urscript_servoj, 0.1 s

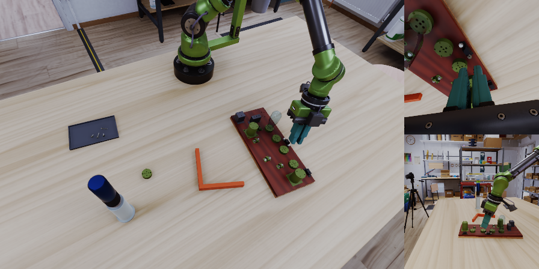R joints -44 41 -39 96 4 45 20, 490 83 68, 25 -19 -95, 48 87 -4, 10. Camera 622 -380 588, -45 34 -83, 52 85 7
servoj([-0.7669, 0.7109, -0.6805, 1.6768, 0.0782, 0.7903, 0.3502])
rq_move(228)

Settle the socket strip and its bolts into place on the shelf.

servoj([-0.6432, 0.6452, -0.5378, 1.6991, 0.0677, 0.7534, 0.0745])
